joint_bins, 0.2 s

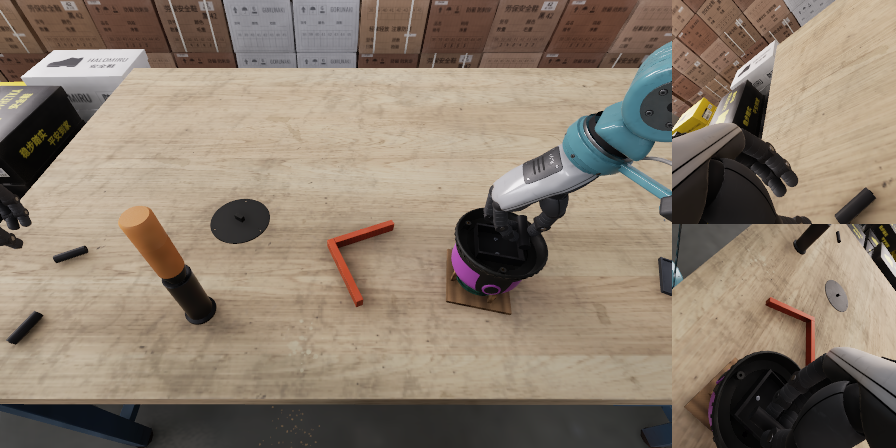R joints 62 49 -35 117 74 -101 -28, 478 -259 140, 8 -37 -92, 27 90 -34, 9, tips 15 34 125, 24 57 125, 6 58 125. L joints 24 50 11 105 35 -86 28, 517 510 87, 0 0 -100, -89 -45 0, 30, tips 15 -24 124, 24 -69 126, 7 -70 125. Torso joints 206. Base. Head 0 50. Camera 189 0 494, 64 0 -77, 0 -100 0

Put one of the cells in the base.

126 128 127 128 126 130 127 0 128 128 128 128 128 128 128 128 128 128 128 128 128 128 128 128 79 128 128 128 128 128 128 128 128 128 128 128 128 128 128 128
